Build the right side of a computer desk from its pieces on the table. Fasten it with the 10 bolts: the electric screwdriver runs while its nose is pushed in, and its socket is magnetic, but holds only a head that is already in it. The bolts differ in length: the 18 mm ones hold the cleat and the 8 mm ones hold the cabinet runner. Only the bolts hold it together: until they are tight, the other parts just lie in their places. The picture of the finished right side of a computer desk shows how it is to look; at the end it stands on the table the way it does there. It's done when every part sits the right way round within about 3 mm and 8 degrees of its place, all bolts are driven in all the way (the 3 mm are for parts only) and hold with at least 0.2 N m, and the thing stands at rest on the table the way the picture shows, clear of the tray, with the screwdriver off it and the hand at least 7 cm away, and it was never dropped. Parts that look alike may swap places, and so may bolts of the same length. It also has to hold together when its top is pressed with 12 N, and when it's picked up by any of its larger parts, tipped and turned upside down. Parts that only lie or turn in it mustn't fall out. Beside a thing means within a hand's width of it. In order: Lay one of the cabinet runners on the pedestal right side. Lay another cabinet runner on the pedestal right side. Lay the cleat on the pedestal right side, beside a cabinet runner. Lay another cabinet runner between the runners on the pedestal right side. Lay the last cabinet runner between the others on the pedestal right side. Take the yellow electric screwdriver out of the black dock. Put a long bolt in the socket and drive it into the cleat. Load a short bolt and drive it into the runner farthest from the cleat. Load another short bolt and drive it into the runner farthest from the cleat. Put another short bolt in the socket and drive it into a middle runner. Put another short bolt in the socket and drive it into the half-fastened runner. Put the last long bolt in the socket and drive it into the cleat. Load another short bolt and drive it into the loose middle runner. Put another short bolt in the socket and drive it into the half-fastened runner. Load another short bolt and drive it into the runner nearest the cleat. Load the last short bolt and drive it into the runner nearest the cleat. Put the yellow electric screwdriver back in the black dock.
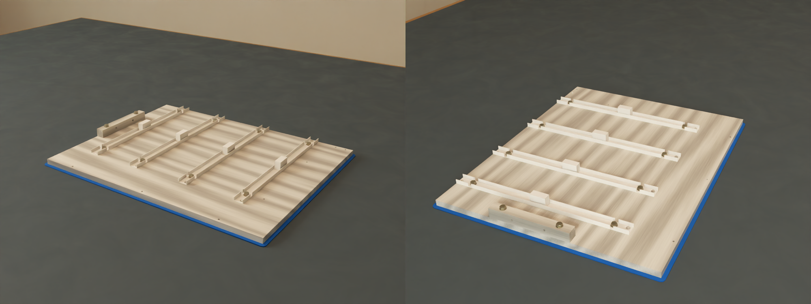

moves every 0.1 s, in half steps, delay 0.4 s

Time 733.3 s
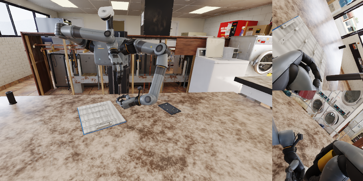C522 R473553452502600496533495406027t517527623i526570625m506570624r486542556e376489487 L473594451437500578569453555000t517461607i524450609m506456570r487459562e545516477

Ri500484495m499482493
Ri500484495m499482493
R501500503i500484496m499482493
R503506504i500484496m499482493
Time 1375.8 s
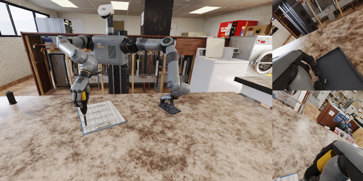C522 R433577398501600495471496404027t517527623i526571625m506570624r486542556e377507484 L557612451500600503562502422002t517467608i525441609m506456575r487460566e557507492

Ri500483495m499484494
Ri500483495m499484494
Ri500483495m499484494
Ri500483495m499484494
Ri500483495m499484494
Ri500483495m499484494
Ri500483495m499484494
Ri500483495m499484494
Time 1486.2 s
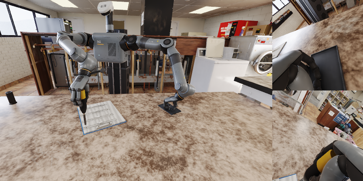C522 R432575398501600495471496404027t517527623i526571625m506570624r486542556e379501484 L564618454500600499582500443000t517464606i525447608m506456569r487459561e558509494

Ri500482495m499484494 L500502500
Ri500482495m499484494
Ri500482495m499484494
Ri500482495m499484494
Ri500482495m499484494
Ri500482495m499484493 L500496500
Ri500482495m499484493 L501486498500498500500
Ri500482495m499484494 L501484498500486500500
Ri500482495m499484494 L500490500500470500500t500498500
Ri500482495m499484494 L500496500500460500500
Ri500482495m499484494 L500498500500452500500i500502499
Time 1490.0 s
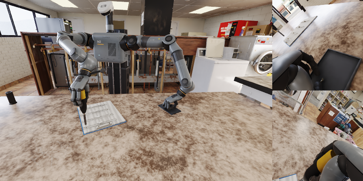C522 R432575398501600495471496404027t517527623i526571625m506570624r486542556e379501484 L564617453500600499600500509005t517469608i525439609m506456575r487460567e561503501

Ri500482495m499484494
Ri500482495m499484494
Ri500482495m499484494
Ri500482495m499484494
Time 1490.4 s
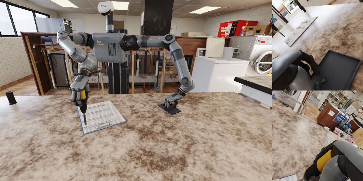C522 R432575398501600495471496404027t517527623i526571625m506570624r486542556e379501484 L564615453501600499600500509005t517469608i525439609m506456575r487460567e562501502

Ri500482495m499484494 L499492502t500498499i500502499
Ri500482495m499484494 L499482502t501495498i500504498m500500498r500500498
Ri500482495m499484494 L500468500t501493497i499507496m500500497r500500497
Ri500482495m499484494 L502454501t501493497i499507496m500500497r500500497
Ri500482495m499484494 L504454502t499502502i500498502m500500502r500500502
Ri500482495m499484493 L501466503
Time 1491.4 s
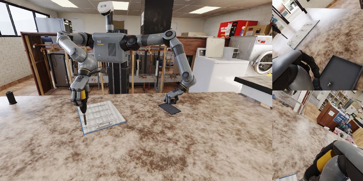C522 R432575398501600495471496404027t517527623i526571625m506570624r486542556e379501484 L565605454501600499600499509000t518463606i525444607m506456574r487460565e562493506

Ri500482495m499484494
Ri500482495m499484494
Ri500482495m499484494
Ri500482495m499484494
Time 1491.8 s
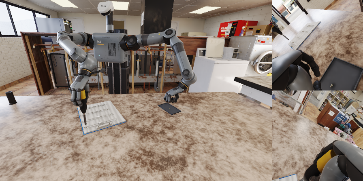C522 R432575398501600495471496404027t517527623i526571625m506570624r486542556e379501484 L565603453500600499600500509001t517466608i525441609m506456575r487460567e562493506

Ri500482495m499484494
Ri500482495m499484494
Ri500482495m499484494
Ri500482495m499484494
Ri500482495m499484494
Ri500482495m499484494
Ri500482495m499484493
Ri500482495m499484493
Ri500482495m499484494
Ri500482495m499484494
Ri500482495m499484494
Ri500482495m499484494
Ri500482495m499484494
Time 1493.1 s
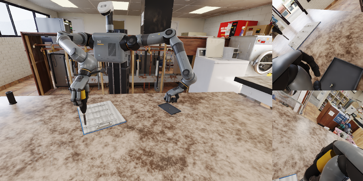C522 R432575398501600495471496404027t517527623i526571625m506570624r486542556e379501484 L565603454500600499600500509001t517466608i525441609m506456575r487460567e562493506

Ri500482495m499484494
Ri500482495m499484494
Ri500482495m499484494
Ri500482495m499484494
Ri500482495m499484494
Ri500482495m499484494
Ri500482495m499484494
Ri500482495m499484494
Ri500482495m499484493
Ri500482495m499484493
Ri500482495m499484494
Ri500482495m499484494
Ri500482495m499484494
Ri500482495m499484494
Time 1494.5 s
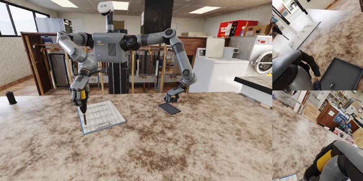C522 R432575398501600495471496404027t517527623i526571625m506570624r486542556e379501484 L565603454500600499600500509001t517466608i525441609m506456575r487460567e562493506

Ri500482495m499484494
Ri500482495m499484494
Ri500482495m499484494
Ri500482495m499484494
Ri500482495m499484494
Ri500482495m499484494
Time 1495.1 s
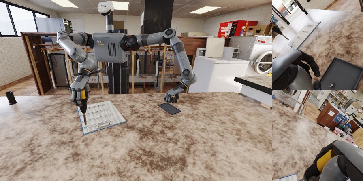C522 R432575398501600495471496404027t517527623i526571625m506570624r486542556e379501484 L565603454500600499600500509001t517466608i525441609m506456575r487460567e562493506

Ri500482495m499484494
Ri500482495m499484494
Ri500482495m499484494
Ri500482495m499484493
Ri500482495m499484493
Rt503533487i500482495m499484494
Ri500482495m499484494
Ri500482495m499484494
Ri500482495m499483493
Rt505532487i500482495m499483493
Ri500482495m499483493
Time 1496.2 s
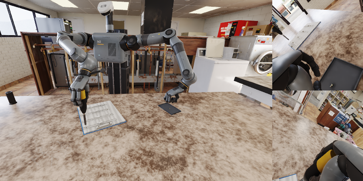C522 R432575398501600495471496404027t516527623i526571625m506570624r486542556e379501484 L565603454500600499600500509001t517466608i525441609m506456575r487460567e562493506

Ri500482495m499483493
Ri500482495m499484493
Ri500482495m499484493
Ri500482495m499484494
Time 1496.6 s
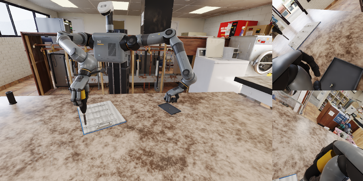C522 R432575398501600495471496404027t517527623i526571625m506570624r486542556e379501484 L565603454500600499600500509001t517466608i525441609m506456575r487460567e562493506

Rt504533487i500482495m499484494
Ri500482495m499484494
Ri500482495m499484494
Ri500482495m499484494
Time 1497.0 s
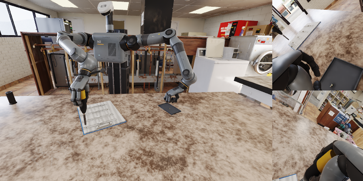C522 R432575398501600495471496404027t517527623i526571625m506570624r486542556e379501484 L565603454500600499600500509001t517466608i525441609m506456575r487460567e562493506

Ri500482495m499484494
Ri500482495m499484493
Ri500482495m499484493
Ri500482495m499484494
Ri500482495m499484494
Ri500482495m499484494
Ri500482495m499484494
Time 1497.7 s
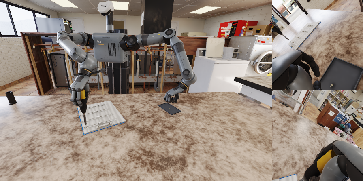C522 R432575398501600495471496404027t517527623i526571625m506570624r486542556e379501484 L565603454500600499600500509001t517466608i525441609m506456575r487460567e562493506

Ri500482495m499484494
Ri500482495m499484494
Ri500482495m499484493
Ri500482495m499484493
Ri500482495m499484494
Ri500482495m499484494
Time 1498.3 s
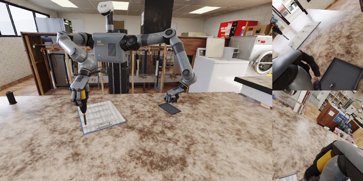C522 R432575398501600495471496404027t517527623i526571625m506570624r486542556e379501484 L565603454500600499600500509001t517466608i525441609m506456575r487460567e562493506

Ri500482495m499484494
Ri500482495m499484494
Ri500482495m499484494
Ri500482495m499484494
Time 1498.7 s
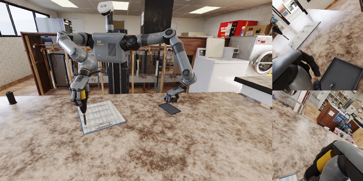C522 R432575398501600495471496404027t517527623i526571625m506570624r486542556e379501484 L565603454500600499600500509001t517466608i525441609m506456575r487460567e562493506

Ri500482495m499484494
Ri500482495m499484493
Ri500482495m499484493
Ri500482495m499484494
Ri500482495m499484494
Ri500482495m499484494
Ri500482495m499484494
Ri500482495m499484494
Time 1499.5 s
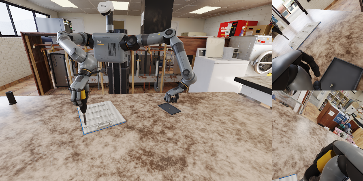C522 R432575398501600495471496404027t517527623i526571625m506570624r486542556e379501484 L565603454500600499600500509001t517466608i525441609m506456575r487460567e562493506

Ri500482495m499484494
Rt505533487i500482495m499484494
Ri500482495m499484494
Ri500482495m499484494 L500506500507502499500
Ri500482495m499484494 L500516496513502500500
Ri500482495m499484494 L501528494522502500500
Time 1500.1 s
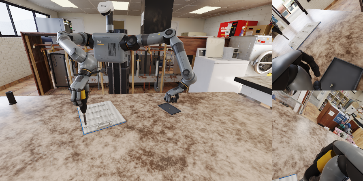C522 R432575398501600495471496404027t517527623i526571625m506570624r486542556e379501484 L565603454500600499600500509001t517466608i525441609m506456575r487460567e562493506

Rt504533487i500482495m499484494 L502538496530506499500
Ri500482495m499484494 L501536498528506498500
Ri500482495m499484494 L501526498521504497500
Ri500482495m499484494 L500512500512502499500
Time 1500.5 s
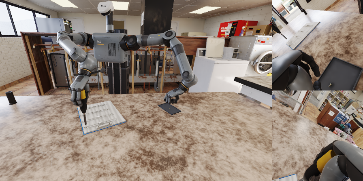C522 R432575398501600495471496404027t517527623i526571625m506569624r486542556e379501484 L565607453500600510600499507001t517466608i525441609m506456575r487460567e561499502

Ri500482495m499484494 L500502500503500499500
Ri500482495m499484494
Ri500482495m499484494
Ri500482495m499484494
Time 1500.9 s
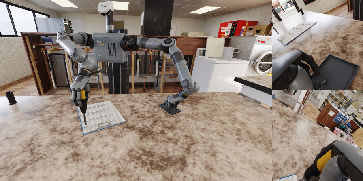C522 R432575398501600495471496405027t517527623i526571625m506569624r486542556e378501484 L565613453502597526600497504001t517466608i525441609m506456575r487460567e559509496

Ri500482495m499484494
Ri500482495m499484494
Ri500482495m499484494
Ri500482495m499484494
Ri500482495m499484494
Ri500482495m499484494
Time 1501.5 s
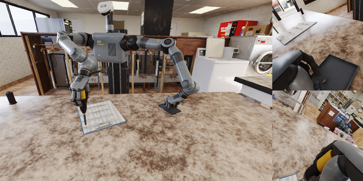C522 R432575398501600495471496404027t517527623i526571625m506569624r486542556e379501484 L565613453502597525600497504001t517466608i525441609m506456575r487460567e559509496

Ri500482495m499484494
Ri500482495m499484494
Ri500482495m499484494
Rt503533487i500482495m499484494
Ri500482495m499484494
Ri500482495m499484494
Ri500482495m499484493
Ri500482495m499483493
Rt505533487i500482495m499483493
Ri500482495m499484493
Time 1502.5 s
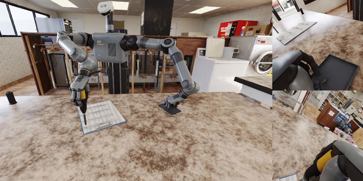C522 R432575398501600495471496404027t516527623i526571625m506570624r486542556e379501484 L565613453502597525600497504001t517466608i525441609m506456575r487460567e559509496

Ri500482495m499484493
Ri500482495m499484494
Ri500482495m499484494
Ri500482495m499484494
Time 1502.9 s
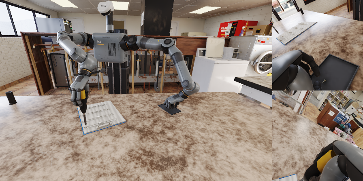C522 R432575398501600495471496404027t517527623i526571625m506570624r486542556e379501484 L565613453502597525600497504001t517466608i525441609m506456575r487460567e559509496

Ri500482495m499484494
Ri500482495m499484494
Ri500482495m499484494
Ri500482495m499484494
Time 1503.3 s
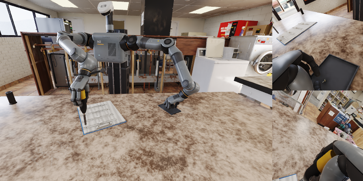C522 R432575398501600495471496404027t517527623i526571625m506570624r486542556e379501484 L565613453502597525600497504001t517466608i525441609m506456575r487460567e559509496

Ri500482495m499484494
Ri500482495m499484494
Ri500482495m499484494
Ri500482495m499484494
Ri500482495m499484494 L499500502
Ri500482495m499484494 L499508506
Ri500482495m499484494 L497518512501500498500
Ri500482495m499484493 L497522510
Ri500482495m499484493 L499518506
Ri500482495m499484494 L499510502
Rt504533487i500482495m499484494
Ri500482495m499484494 L499500502
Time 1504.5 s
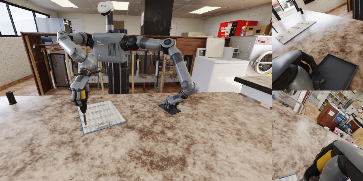C522 R432575398501600495471496404027t517527623i526571625m506570624r486542556e379501484 L565615454503597526600496504001t517466608i525441609m506456575r487460567e559510496

Ri500482495m499484494
Ri500482495m499484494
Ri500482495m499484494
Ri500482495m499484494
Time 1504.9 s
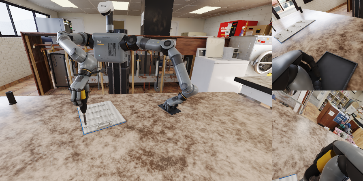C522 R432575398501600495471496404027t517527623i526571625m506570624r486542556e379501484 L565617455503597526600496504001t517466608i525441609m506456575r487460567e558511495

Ri500482495m499484494
Ri500482495m499484494 L502502501
Ri500482495m499484494
Ri500482495m499484494 L499502502
Ri500482495m499484493 L499500502
Ri500482495m499484493
Ri500482495m499484494
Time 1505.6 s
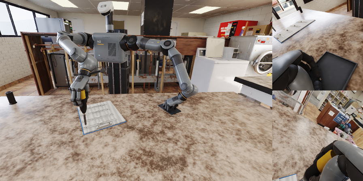C522 R432575398501600495471496404027t517527623i526571625m506570624r486542556e379501484 L565618455503597526600496504001t517466607i525441609m506456575r487460567e558512495

Ri500482495m499484494
Ri500482495m499484494
Ri500482495m499484494
Ri500482495m499484494
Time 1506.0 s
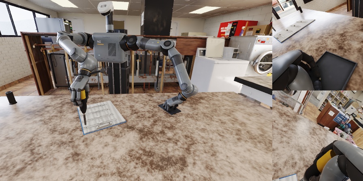C522 R432575398501600495471496404027t517527623i526571625m506569624r486542556e379501484 L565618455503597526600496504001t517466607i525441609m506456575r487460567e558512495

Ri500482495m499484494
Ri500482495m499484494 Lt501501501
Ri500482495m499484494
Ri500482495m499484494
Ri500482495m499484494
Ri500482495m499484494
Ri500482495m499484493 Lt499500500
Ri500482495m499484493
Ri500482495m499484494
Ri500482495m499484494 Lt500495500i500505500
Ri500482495m499484494
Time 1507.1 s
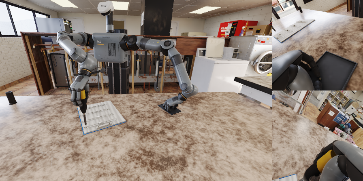C522 R432575398501600495471496404027t517527623i526571625m506570624r486542556e379501484 L565618455503597526600496504002t518467608i525441609m506456575r487460567e558512495

Ri500482495m499484494 L500502500i500505500
Ri500482495m499484494 Lt500497500i500505500
Ri500482495m499484494
Ri500482495m499484494 L499502502t500497501
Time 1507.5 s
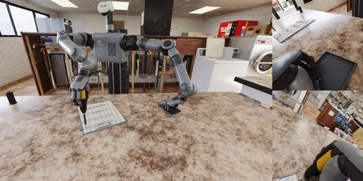C522 R432575398501600495471496404027t517527623i526571625m506570624r486542556e379501484 L565618455503597526600496504000t518463607i525445609m506456575r487460567e558512495

Ri500482495m499484494 Lt500500499i500501498m500500499r500500499
Ri500482495m499484494 Li500502498m500500497r500500498
Ri500482495m499484494 Lt500499499i500503498r500500497
Ri500482495m499484494 Lm500500497r500500497
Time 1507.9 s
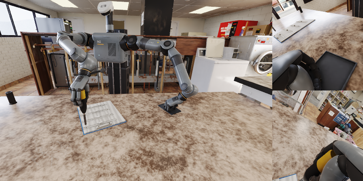C522 R432575398501600495471496404027t517527623i526571625m506570624r486542556e379501484 L565618455503597526600496504000t518461608i524449610m506456575r487460567e558512495

Ri500482495m499484494 Lm500500498
Ri500482495m499484493 Lm500500498
Ri500482495m499484493 Li500502499r500500499
Ri500482495m499484494
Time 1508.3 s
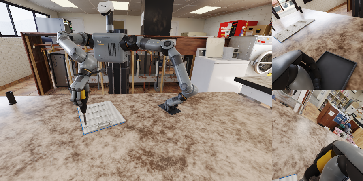C522 R432575398501600495471496404027t517527623i526571625m506570624r486542556e379501484 L565618455503597526600496504000t517461607i524449608m506456572r487460564e558512495

Ri500482495m499484494
Ri500482495m499484494
Ri500482495m499484494
Ri500482495m499484494
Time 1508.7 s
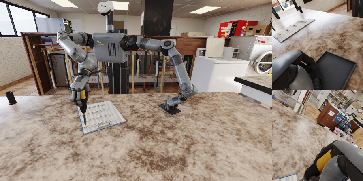C522 R432575398501600495471496404027t517527623i526571625m506569624r486542556e379501484 L565618455503597526600496504000t517461607i524449609m506456570r487460562e558512495

Ri500482495m499484494
Ri500482495m499484494
Ri500482495m499484494
Ri500482495m499484494
Ri500482495m499484494
Ri500482495m499484494
Ri500482495m499484494
Ri500482495m499484493
Ri500482495m499484493
Ri500482495m499484494
Ri500482495m499484494
Ri500482495m499484494
Ri500482495m499484494
